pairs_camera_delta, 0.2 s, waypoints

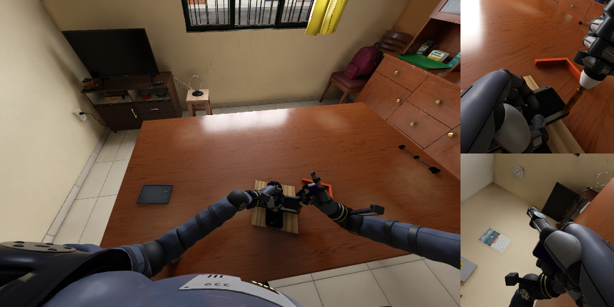R 225 136 501, -95 -3 -32, -16 -81 56, 0, tips 67 96 78, 21 33 76, 5 29 65, -11 27 59, -27 35 69. L 217 212 635, 72 65 26, -42 70 -59, 3, tips 17 -34 106, 18 -60 108, 6 -43 74, -10 -40 66, -21 -39 60. Base. Head 9 50. Camera 693, 0 -64 -77

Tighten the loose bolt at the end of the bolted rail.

R: position x=+0 y=+3 z=-4 rotation rx=+1.5 ry=+0.4 rz=-0.3 thumb thumb_x=-3 thumb_y=+0 thumb_z=+1 index index_x=+0 index_y=+0 index_z=-6 middle middle_x=+0 middle_y=+3 middle_z=-4 ring ring_x=+0 ring_y=+2 ring_z=-5 little little_x=+0 little_y=+1 little_z=-3 | L: position x=+0 y=+0 z=-1 rotation rx=-0.1 ry=+0.2 rz=+0.1 grip=-1 thumb thumb_x=+0 thumb_y=+0 thumb_z=+0 index index_x=+0 index_y=+0 index_z=+0 middle middle_x=+0 middle_y=+0 middle_z=-1 little little_x=+0 little_y=+0 little_z=+0 | base forward=+0 left=+0 turn_left=+0.0 | head pan=-0.1 tilt=+0.0
